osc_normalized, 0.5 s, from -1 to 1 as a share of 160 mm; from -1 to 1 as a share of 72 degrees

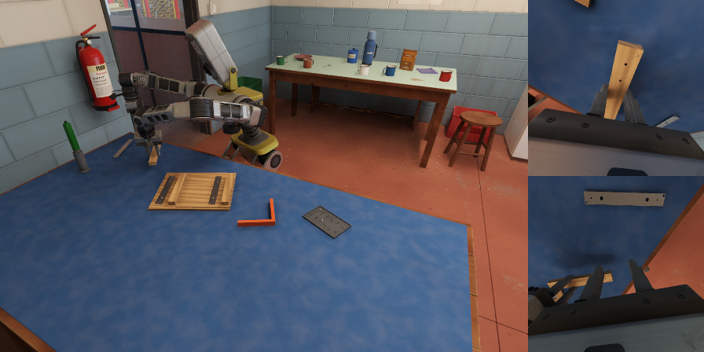R 421 -230 153, 0 1 -100, -50 -87 -1, 45. L 439 -57 59, -14 -22 -97, 84 -54 1, 27. Base. Camera 873 1196 734, -56 -62 -55, -74 67 -1

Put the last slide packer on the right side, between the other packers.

[0.000, 0.000, 0.000, 0.000, 0.000, 0.000, 0.19, -0.055, 0.675, 0.062, -0.002, -0.004, -0.045, 1.00, 0.000, 0.000, 0.000]
